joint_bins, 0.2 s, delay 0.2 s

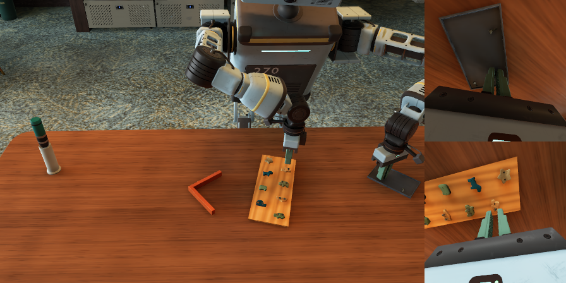R joints 130 10 -116 105 -85 64 17, 420 -2 63, 0 0 -100, -97 26 0, 12. L joints 123 59 -118 110 -96 67 75, 461 321 18, 0 0 -100, 40 -92 0, 6. Torso joints 381. Base. Camera 1353 -278 893, -78 1 -63, 2 100 0

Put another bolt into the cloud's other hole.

128 128 128 128 128 128 128 29 128 128 128 128 128 128 128 26 128 128 128 128
